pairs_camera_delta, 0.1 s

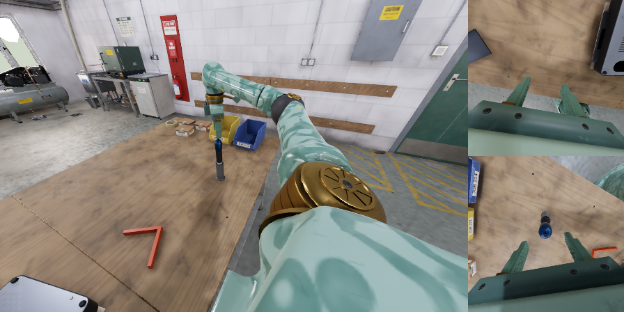R -71 -106 665, 1 82 57, 22 55 -80, 72. L -451 441 -29, 1 82 57, 43 -51 74, 60. Base. Head -65 35. Camera 565, 0 -82 -57

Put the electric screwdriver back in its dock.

R: position x=+0 y=-3 z=-3 rotation rx=+0.0 ry=+0.2 rz=-0.2 | L: position x=+0 y=+0 z=+0 rotation rx=+0.1 ry=+0.0 rz=+0.0 | base forward=+0 left=+0 turn_left=+0.0 | head pan=+0.1 tilt=+0.0
